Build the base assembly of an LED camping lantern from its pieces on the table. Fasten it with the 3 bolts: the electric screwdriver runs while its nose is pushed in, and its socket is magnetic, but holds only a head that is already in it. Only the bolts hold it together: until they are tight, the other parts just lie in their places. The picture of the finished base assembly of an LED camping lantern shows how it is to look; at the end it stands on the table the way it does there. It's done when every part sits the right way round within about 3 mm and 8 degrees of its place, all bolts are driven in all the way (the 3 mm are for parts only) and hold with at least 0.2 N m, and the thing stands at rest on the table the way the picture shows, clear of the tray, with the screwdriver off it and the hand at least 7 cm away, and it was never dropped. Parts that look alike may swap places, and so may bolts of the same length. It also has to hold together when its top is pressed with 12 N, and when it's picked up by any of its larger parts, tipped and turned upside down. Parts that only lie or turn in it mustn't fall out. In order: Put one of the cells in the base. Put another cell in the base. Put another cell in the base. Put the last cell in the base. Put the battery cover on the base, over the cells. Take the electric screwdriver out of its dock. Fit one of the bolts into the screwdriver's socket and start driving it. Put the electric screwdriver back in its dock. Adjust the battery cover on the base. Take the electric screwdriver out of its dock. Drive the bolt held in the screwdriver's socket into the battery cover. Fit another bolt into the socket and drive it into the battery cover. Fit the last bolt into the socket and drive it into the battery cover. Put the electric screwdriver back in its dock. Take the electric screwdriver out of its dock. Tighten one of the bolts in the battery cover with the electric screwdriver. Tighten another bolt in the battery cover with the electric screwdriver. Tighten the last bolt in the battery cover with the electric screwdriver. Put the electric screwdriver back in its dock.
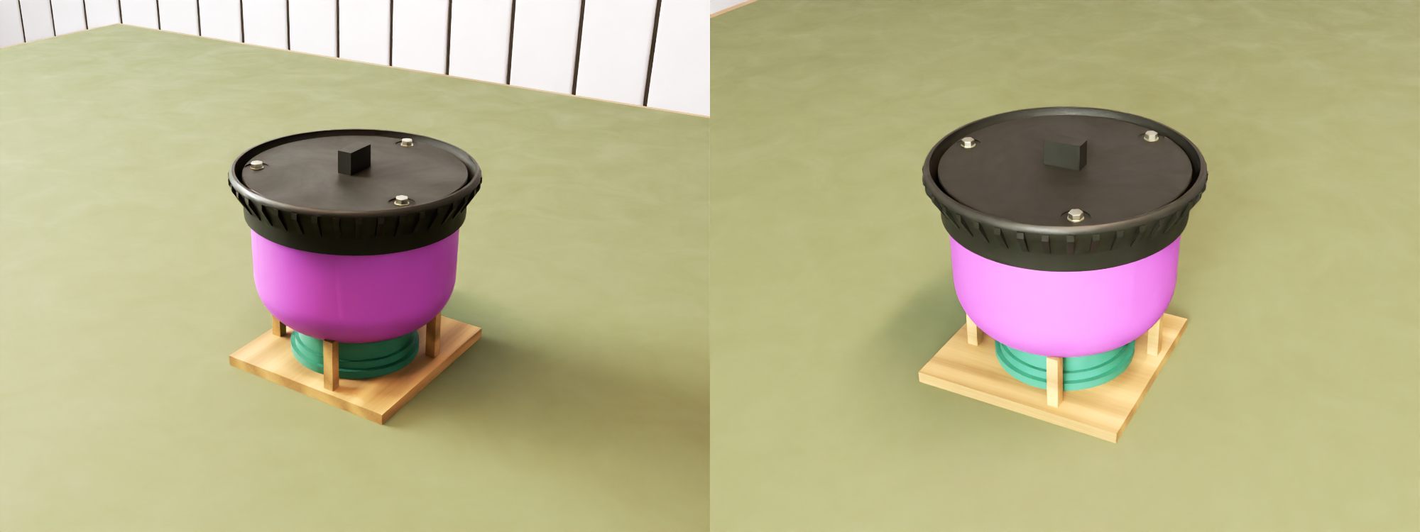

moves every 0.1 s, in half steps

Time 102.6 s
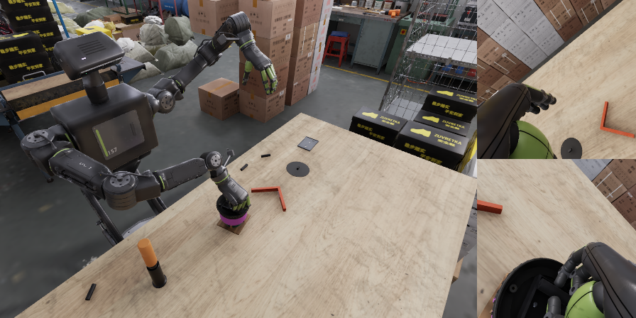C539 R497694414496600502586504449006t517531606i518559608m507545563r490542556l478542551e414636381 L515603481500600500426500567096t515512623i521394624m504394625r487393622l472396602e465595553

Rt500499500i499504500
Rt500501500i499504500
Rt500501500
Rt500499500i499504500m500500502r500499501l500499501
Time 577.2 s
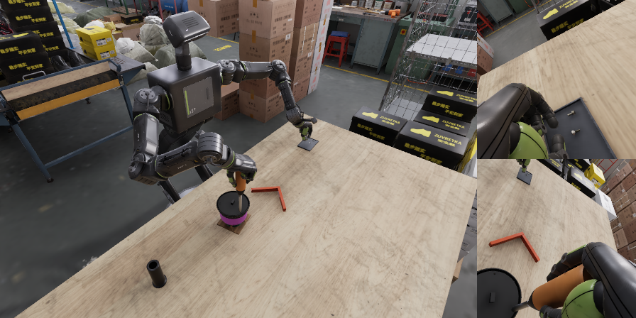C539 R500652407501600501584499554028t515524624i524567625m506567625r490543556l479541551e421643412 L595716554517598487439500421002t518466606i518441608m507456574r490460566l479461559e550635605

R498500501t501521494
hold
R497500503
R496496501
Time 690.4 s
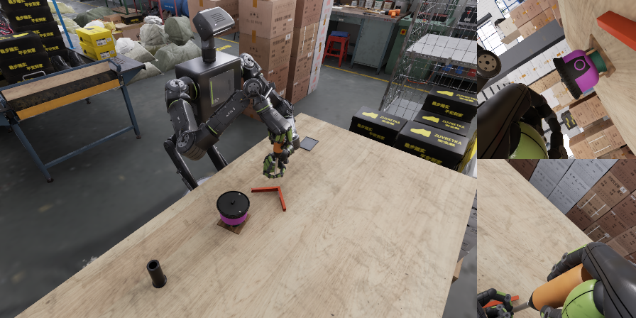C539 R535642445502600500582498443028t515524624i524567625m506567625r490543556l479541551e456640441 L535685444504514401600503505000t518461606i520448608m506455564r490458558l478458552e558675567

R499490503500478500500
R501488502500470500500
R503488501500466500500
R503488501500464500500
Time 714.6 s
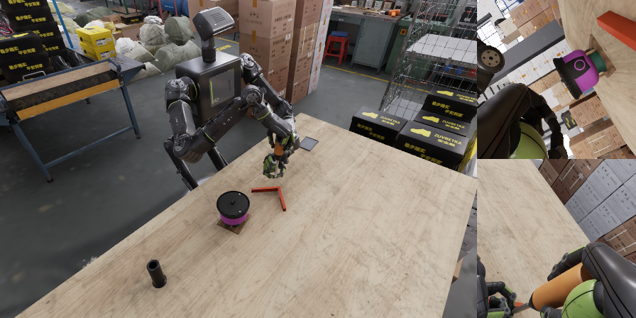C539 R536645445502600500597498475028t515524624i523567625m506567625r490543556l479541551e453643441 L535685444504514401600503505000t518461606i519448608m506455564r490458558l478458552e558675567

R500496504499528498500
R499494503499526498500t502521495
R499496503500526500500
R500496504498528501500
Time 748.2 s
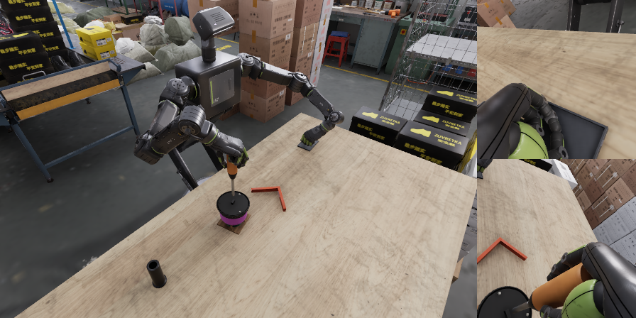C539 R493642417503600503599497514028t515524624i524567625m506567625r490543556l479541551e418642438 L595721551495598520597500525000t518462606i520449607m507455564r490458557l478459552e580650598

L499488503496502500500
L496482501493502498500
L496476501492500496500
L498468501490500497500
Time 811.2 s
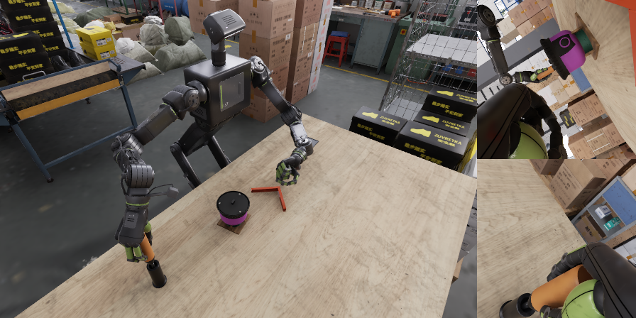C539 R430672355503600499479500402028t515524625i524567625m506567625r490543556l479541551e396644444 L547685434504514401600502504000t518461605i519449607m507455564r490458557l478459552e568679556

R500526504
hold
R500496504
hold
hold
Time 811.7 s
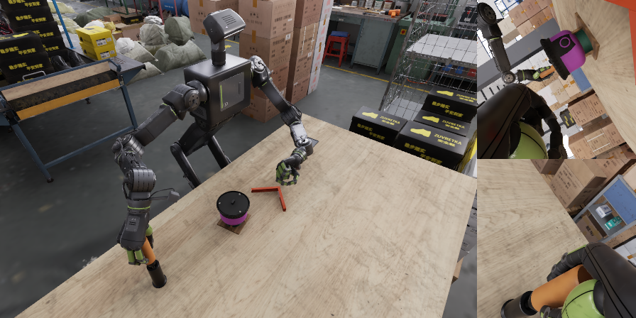C539 R430676355503600499479500402028t515524625i524567625m506567625r490543556l479541551e396647445 L547685434504514401600502504000t518461605i519449607m507455564r490458557l478459552e568679556

hold
R501496502
R501500504
R500504504
R500504506
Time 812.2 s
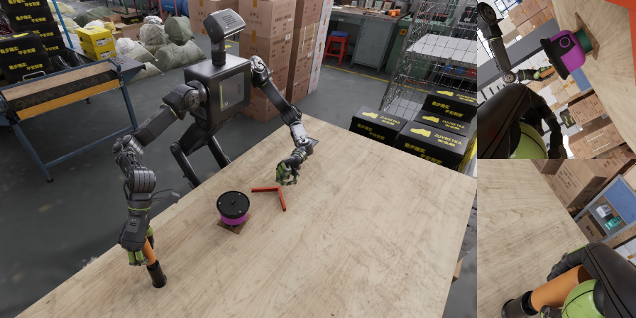C539 R430677355503600499479500402028t515524625i524567625m506567625r490543556l479541551e396647445 L547685434504514401600502504000t518461605i519449607m507455564r490458557l478459552e568679556

R500502504
R500502504
R500504504
R501506504
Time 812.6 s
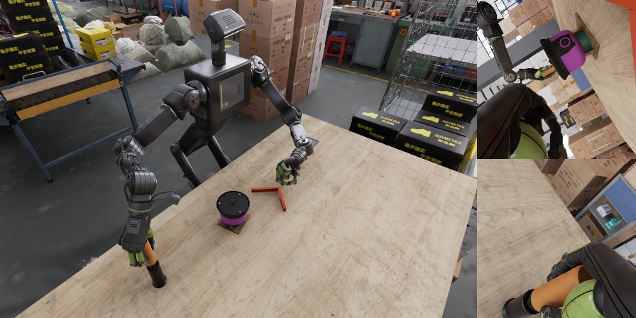C539 R430679356503600499479500402028t515524625i524567625m506567625r490543556l479541551e396648445 L547685434504514401600502504000t518461605i519449607m507455564r490458557l478459552e568679556

R500506504
R500504504
R500508504
R499494503
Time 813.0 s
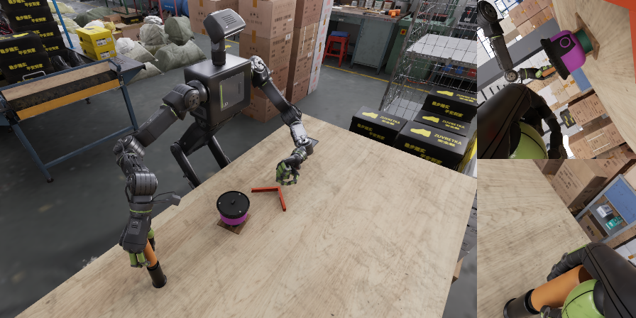C539 R430679356503600499479499402028t515524624i524567625m506567625r490543556l479541551e396649446 L547685434504514401600502504000t518461605i519449607m507455564r490458557l478459552e568679556

hold
Rt501521494
hold
hold
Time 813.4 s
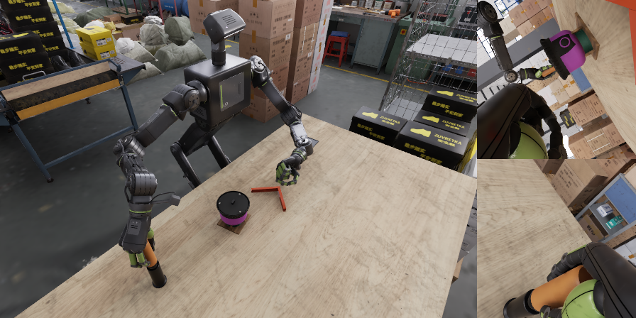C539 R430679356503600499479500402028t515524624i524567625m506567625r490543556l479541551e396649445 L547685434504514401600502504000t518461605i519449607m507455564r490458557l478459552e568679556

hold
R500498504t501517495i498491497m500492497
Rt500507499i499497499m500497499
Rt500499500i500501500m500501500
Rt500497500i500503500m500503500
Rt500495500i500505500m500505500
Rt500492500i500509500m500509500r500499502l500498502
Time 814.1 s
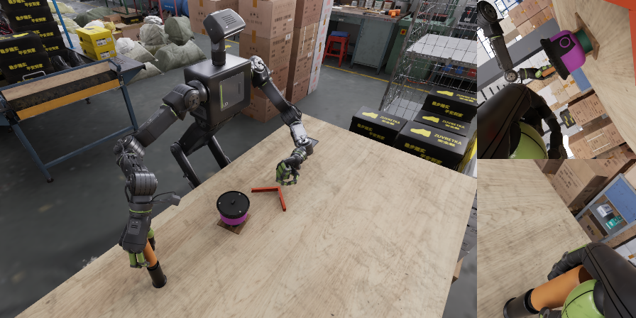C539 R430679356503600499479500402035t515521624i524570625m506570625r490543556l479541551e396649445 L547685434504514401600502504000t518461605i519449607m507455564r490458557l478459552e568679556

Rt500495500r500498506l500498505
Rt500498500i500504500m500504500r500499504l500498505
Rt500498500i500503500m500503500r500499503l500500503
Rt500492500i500508500m500508500r500498503l500500502
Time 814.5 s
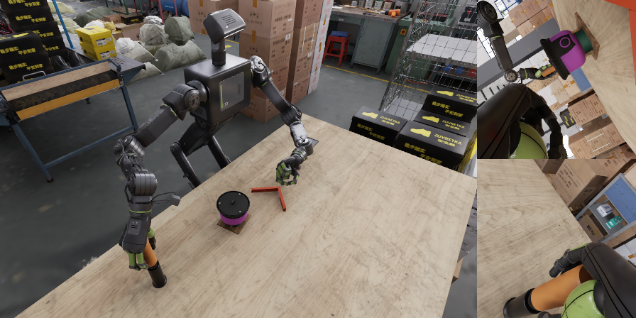C539 R430679356503600499479500402047t515516625i524577625m506578625r490541561l478539556e396649445 L547685434504514401600502504000t518461605i519449607m507455564r490458557l478459552e568679556

Rr500498504
Rl501499502
Rt500498500l501500502
Rr500501501
R501494504r500501501l500500501
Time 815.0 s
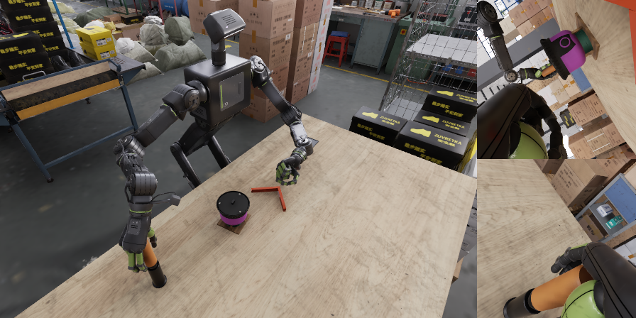C539 R430679356503600499479500402062t515508625i524585625m506585625r490539565l479539559e396649445 L547685434504514401600502504000t518461605i519449607m507455564r490458557l478459552e568679556

R503488503499500496500l500500501
R506482504498500488500
R508480504496500478500
R505478502493500471500
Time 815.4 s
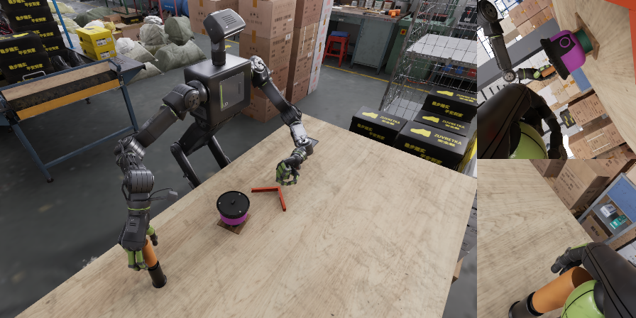C539 R432677356512599498479500402062t515508625i524585625m506585625r490540566l479539559e396651446 L547685434504514401600502504000t518461605i519449607m507455564r490458557l478459552e568679556

R501478502491500465500
R499478503493500464500
R495480504493500464500
R492480507493500464500
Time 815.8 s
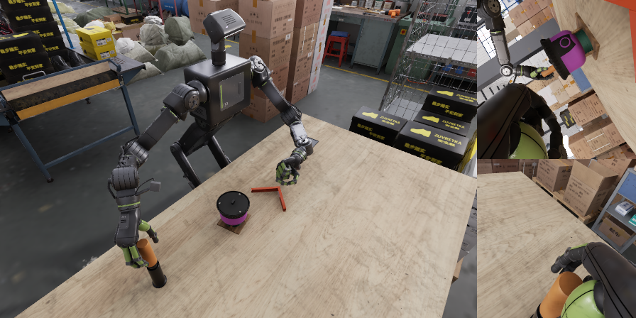C539 R433673355534594493479500402062t515508625i524585625m506585625r490540566l479539559e397659450 L547685434504514401600502504000t518461605i519449607m507455564r490458557l478459552e568679556

R489484506493500464500
R489484504491500465500
R489486506491500465500
R488486509493500464500
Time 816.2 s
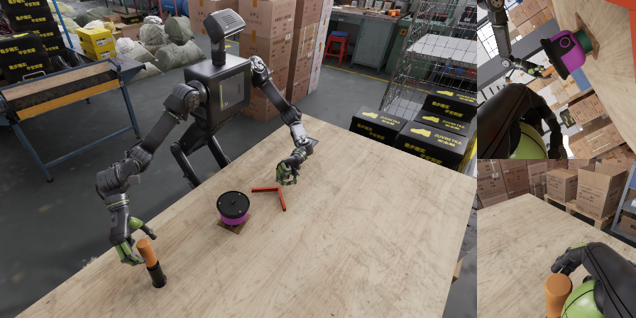C539 R431669356560579487479500402062t515508625i524585625m506585625r490540566l479539559e399667454 L547685434504514401600502504000t518461605i519449607m507455564r490458557l478459552e568679556

R484486508493500464500
R482488509493500464500
R482492509493500464500
R482494509491500465500
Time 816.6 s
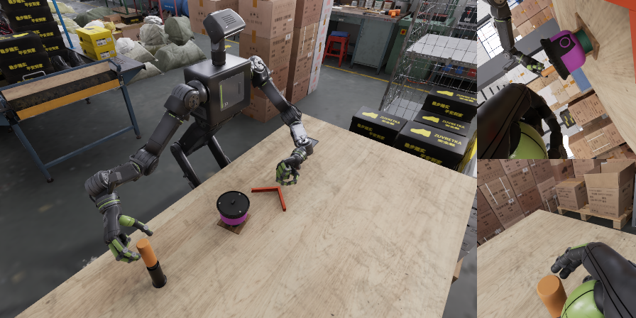C539 R429666357577561484479500402062t515508625i524585625m506585625r490540566l479539559e403673457 L547685434504514401600502504000t518461605i519449607m507455564r490458557l478459552e568679556

R480498510491502465500
R480500510493500464500
R479502508493500464500
R481504507493500464500
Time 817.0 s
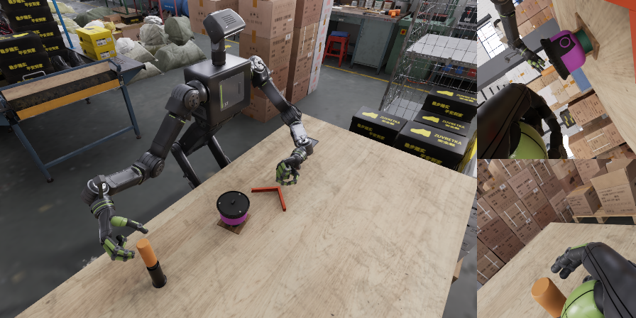C539 R424665358592534480479500402062t515508625i524585625m506585625r490540566l479539559e407678459 L547685434504514401600502504000t518461605i519449607m507455564r490458557l478459552e568679556

R484508508493500464500
R486508507493500464500
R489508506492500467500
R492508507494500472500
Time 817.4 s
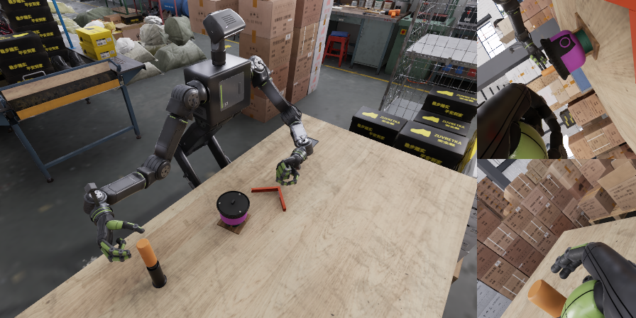C539 R421667359597508479479500402062t515508625i524585625m506585625r490540566l479539559e413682459 L547685434504514401600502504000t518461605i519449607m507455564r490458557l478459552e568679556

R496504506496500482500
hold
R499496503
hold
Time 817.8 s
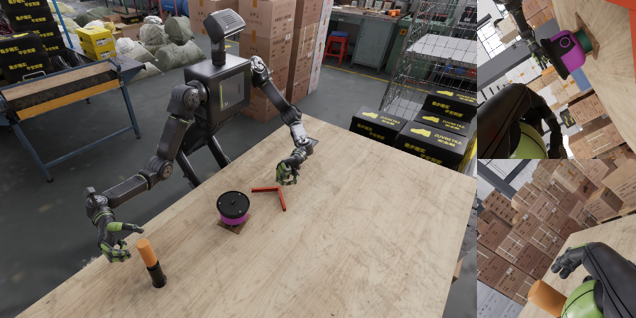C539 R420667359598500479479500402062t515508625i524585625m506585625r490540566l479539559e415683459 L547685434504514401600502504000t518461605i519449607m507455564r490458557l478459552e568679556

hold
Rt501501500i500501500
Rt519510501i500511499m500506501r500500502
Rt546533492i501529493m500524501r499501521l500499507
Rt554557475i502548479m499548492r496531550l496510532
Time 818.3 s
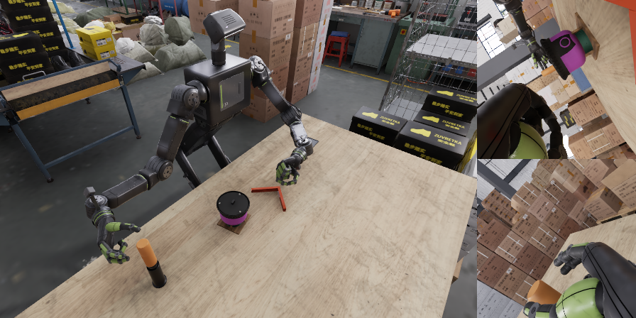C539 R420667359598500479479500402062t536518625i524597624m506593627r490539571l479538561e415683459 L547685434504514401600502504000t518461605i519449607m507455564r490458557l478459552e568679556

Rt534572458i502544475m498554481r493584543l486546543
Rt496568455m498541478r493601509l478575523
Rt483543470i501512489m499521484r496569486l482571495
Rm500508492l495538485
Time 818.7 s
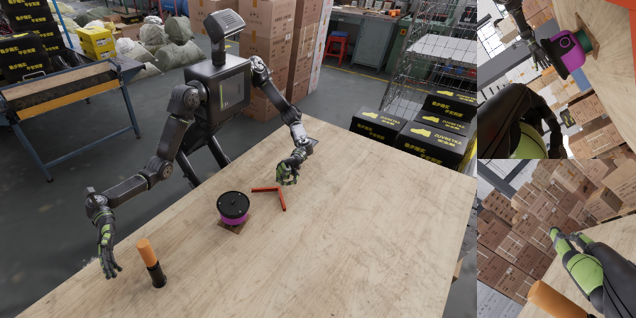C539 R420667359598500479479500402032t563599577i526641599m505650606r483636606l459607598e415683459 L547685434504514401600502504000t518461605i519449607m507455564r490458557l478459552e568679556

Rt493505497m500503496r500508492l501512491
Rt497501500l502506495
Rt498500501r500505496l500505495
Rt499500501r500502498
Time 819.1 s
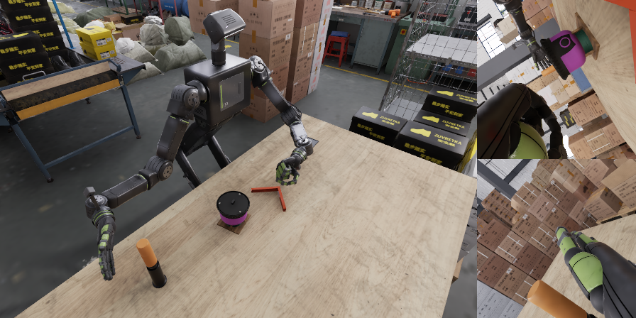C539 R420667359598500479479500402029t555604574i527643597m505653602r482645598l460622586e415683459 L547685434504514401600502504000t518461605i519449607m507455564r490458557l478459552e568679556

Rr500501499l500502498
Rl500502498
R510498503
R528498500l500501498
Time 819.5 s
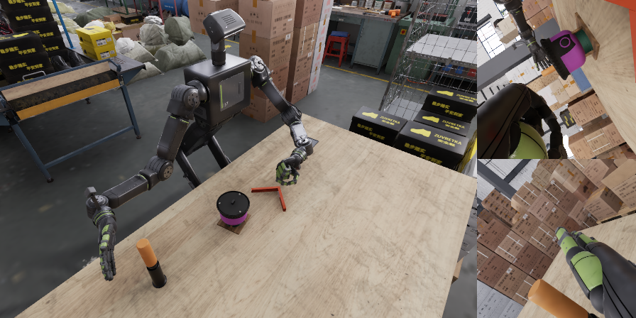C539 R422668359598500479479500402029t555604574i527643597m505653602r482645597l460623585e415683459 L547685434504514401600502504000t518461605i519449607m507455564r490458557l478459552e568679556

R542500499501500497500l500501498
R549498499
R549498501501500497500l500501499
R547496500501500497500
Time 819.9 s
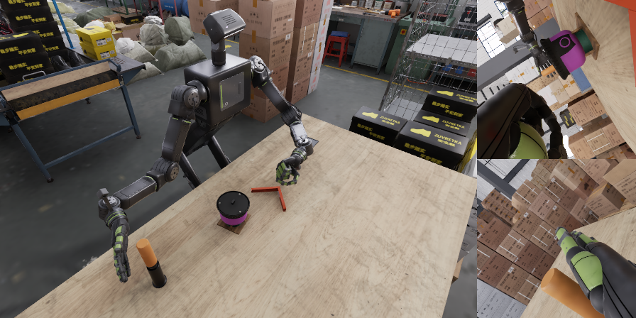C539 R432668359598499479479501402029t555604575i527643597m505653602r482645597l461622586e420686460 L547685434504514401600502504000t518461605i519449607m507455564r490458557l478459552e568679556

R540496500l499502498
R530496501l499502498
R525496504
R524496506
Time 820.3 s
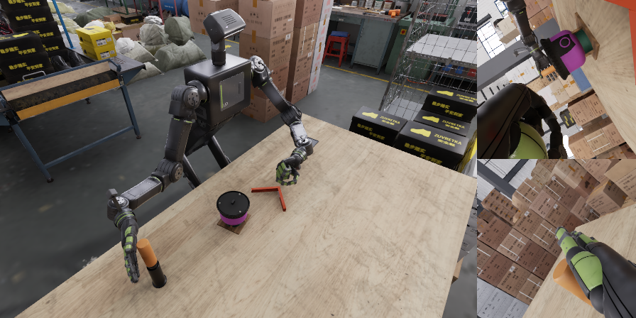C539 R439668358598498479479502402029t555604575i527643597m505653602r482645597l460624584e424688461 L547685434504514401600502504000t518461605i519449607m507455564r490458557l478459552e568679556

R519496506l500499500
R510496505l500499501
hold
hold
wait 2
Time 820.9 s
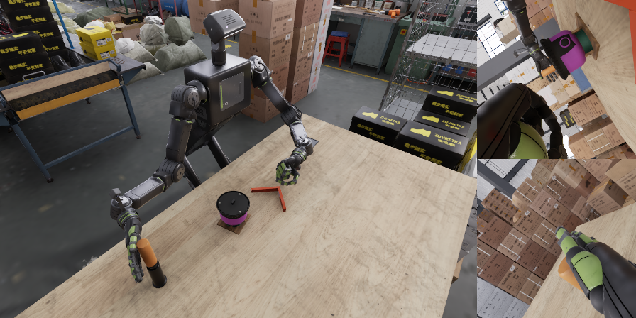C539 R441667359598498479479502402029t555604575i527643597m505653602r482645597l460623585e426689461 L547685434504514401600502504000t518461605i519449607m507455564r490458557l478459552e568679556

Rt501500500i500496504m500499502
Rt503498501i498478514m500486511r500494505l501498502
Rt505496503i497454514m500461518r502474516l502487510
Rt505496503i497450505m500445509r503453513l505467513
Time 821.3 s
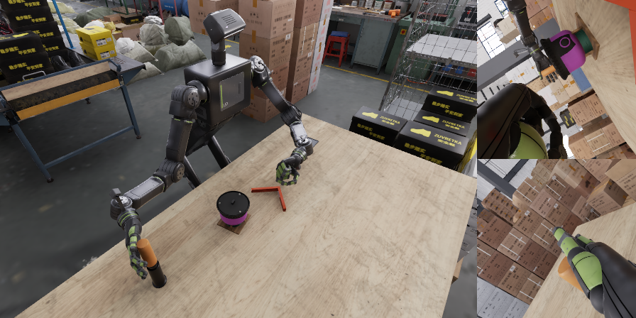C539 R441668359598498479479502402001t559601576i524608613m505626618r484628609l461615592e425689461 L547685434504514401600502504000t518461605i519449607m507455564r490458557l478459552e568679556

Rt506495503i498463495m500452500r503448502l507457508
Rt503497501m500472495r502463496l505465498
Rt501498502i500493497l503478493
Rt502497502i500497498m500494497r501492497l501489494
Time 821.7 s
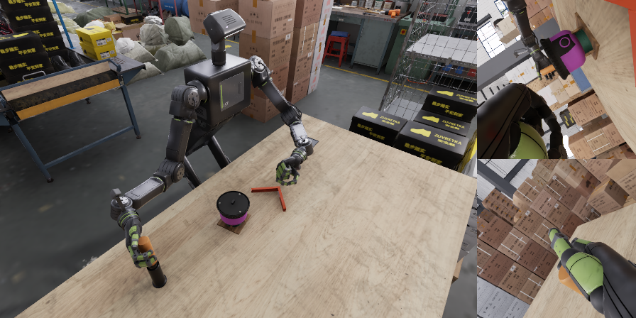C539 R441667358598498479479501402000t563598579i523582606m505587614r486582608l467574594e426689461 L548686434504514401600502504000t518461605i519449607m507455564r490458557l478459552e568679556

Rt502498501l501491496
Ri499486492m500483490r501484490l501495498
R497496503503502501500
R500498500503502503500i500488492m500487492r501487492l500498499
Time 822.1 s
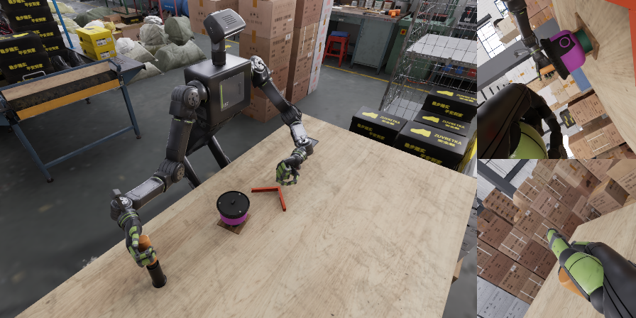C539 R441667358598498479479502402000t565596579i522570600m505573605r487568600l469570592e426689461 L547685434504514401600502504000t518461605i519449607m507455564r490458557l478459552e568679556

R501498497504502505500i500490491m500489490r500489490
R501498497506502504500i500491491m500490490r500490490
R501498497i500492490m500491489r500494493
R502498499504502505500i500494490m500493489r500502502
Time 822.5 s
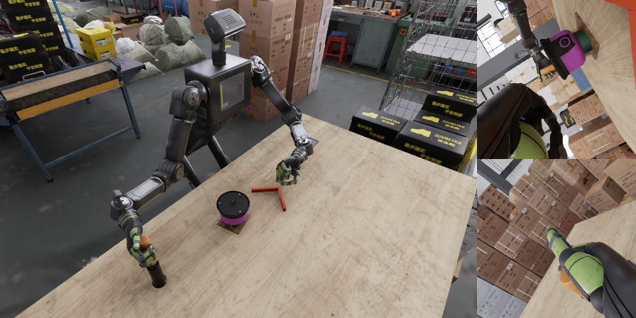C539 R443668357598501479479504402000t565596579i522559588m505559592r487558591l469569591e425688460 L548685434504514401600502504000t518461605i519449607m507455564r490458557l478459552e568679556

R502498499504502505500i500500501m500494489
R501498497505502502500i500499499m500500499r500499499l500495496
R501498497503500503500i500499499m500499499r500498498
R503498497504500505500m500499498l500495497
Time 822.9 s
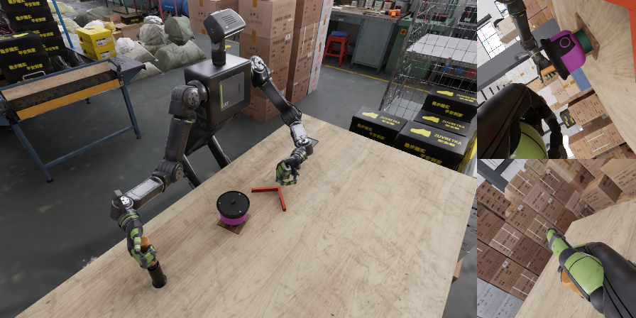C539 R443668356598504479479506402000t565596579i522558587m505557589r487558591l469566589e424687459 L547685434504514401600502504000t518461605i519449607m507455564r490458557l478459552e568679556

R505498496i500498498r501498497
R503498497503502503500i500498497m500498497r501497497l501496498
R502498499m500498497r500497497l501496498
Ri500498497r500498497l501496498
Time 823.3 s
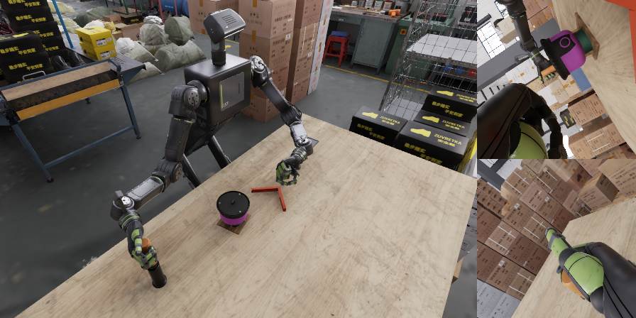C539 R444668354597506478478507403000t566595579i523556586m505555587r488555589l469563588e424686459 L547685434504514401600502504000t518461605i519449607m507455564r490458557l478459552e568679556

Rm500498497r500498497
hold
hold
Ri500498497m500498497r500498498
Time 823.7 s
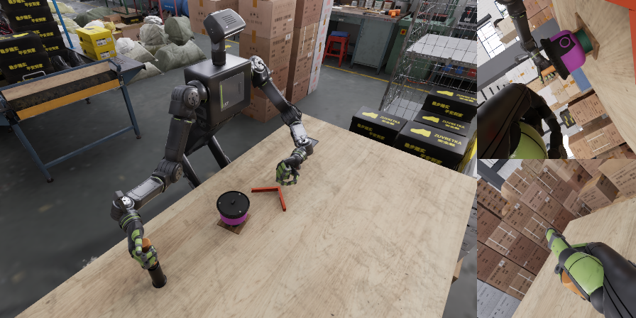C539 R444668354597505478478507403000t566595579i523555586m505554587r488555588l469562588e424687459 L547685434504514401600502504000t518461605i519449607m507455564r490458557l478459552e568679556

hold
hold
Rm500498497r500498498
hold
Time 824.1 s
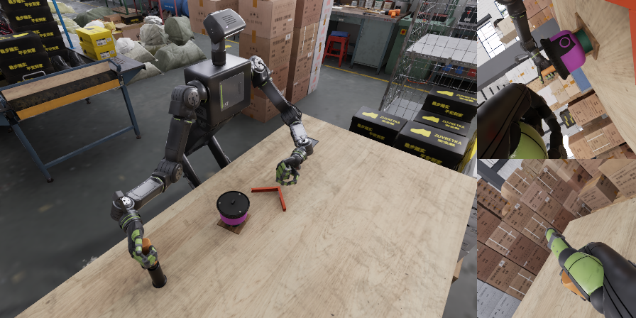C539 R444668354597505478478507403000t566595579i522555585m505553587r488554588l469562587e424687459 L547685434504514401600502504000t518461605i519449607m507455564r490458557l478459552e568679556

hold
Rm500498496
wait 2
Ri500498497r500498497
hold
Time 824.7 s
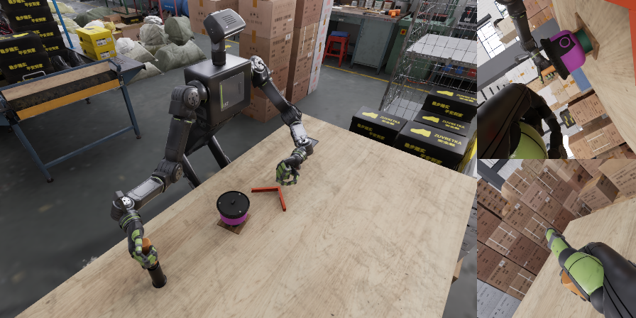C539 R444668354598505478478507403000t566595579i522554585m505553586r488553587l469562587e425687459 L547685434504514401600502504000t518461605i519449607m507455564r490458557l478459552e568679556

hold
hold
R498496505503500501500
hold
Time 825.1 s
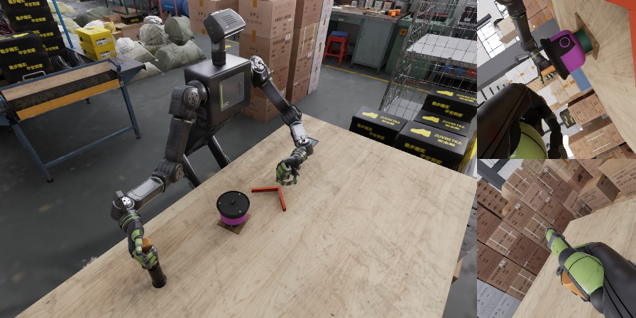C539 R445668354598505479478507403000t566595579i522554585m505553586r487553587l469561587e424687459 L547685434504514401600502504000t518461605i519449607m507455564r490458557l478459552e568679556

hold
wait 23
Li500503499
R498484505 L496490501509496501500i501503498m500500501
R498466505500500500500 L494480502521490505500t500498499
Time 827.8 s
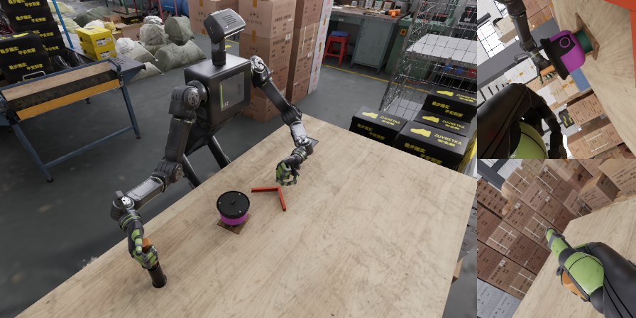C539 R445668354598505479478507403000t566595579i522554585m505553586r487553587l469561587e424686459 L547686434504515401600502504000t518461606i519450608m507455564r490458557l478459552e569677556

R498450505 L493474503528486507500t501497499r500500501
R500442506498500501500r500498498l501499499 L491474504531484508500t500497499
R503428503496500501500l501499499 L488476502534484511500i500502499m500501502r500500502l501500502
R506414498496500500500r500498498 L487478500535484513500t500499500i499498500m500501505l501501504
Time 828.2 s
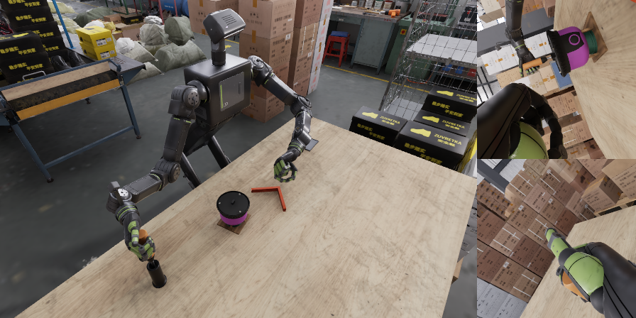C539 R445657355598504479479506402000t566595579i522553585m505552586r488551586l470560586e423684456 L545681434514539409598505517000t518460606i520450607m507456565r490458558l478459552e580662553

R503404497496500500500m500499496r500498497 L485478499533484513500t500501501i499494501m500501508r500501506l500501503
R504404499496500500500l500499499 L483478500531484514500t500502501i499494501m500501505r500500504l500501505
R514406510496492500500i500499497 L483480500532484516500m500501503r500500504l500501504
R530410523496482500500m500499497l500499499 L481482501532484518500t500502500m500500502r500500502
